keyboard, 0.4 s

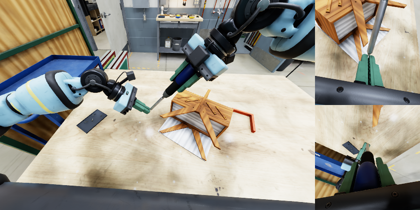R 64 199 272, -57 82 3, 49 36 -80, 34. L -45 337 277, 74 68 -4, -6 0 -100, 2. Base. Head 3 48. Camera 545, 0 74 67, 100 0 0

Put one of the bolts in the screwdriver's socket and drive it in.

R> x10 L> a1 r2 w1 x1
